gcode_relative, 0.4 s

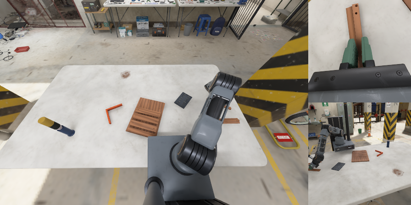R 454 -392 28, -34 -62 -71, -88 48 0, 12. Base. Camera 10 164 733, 55 -2 -83, -3 -100 0

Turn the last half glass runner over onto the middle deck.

G91 G1 X-16.5 Y2.5 Z36.6 A3.7 B-4.6 C-2.6 S7.0
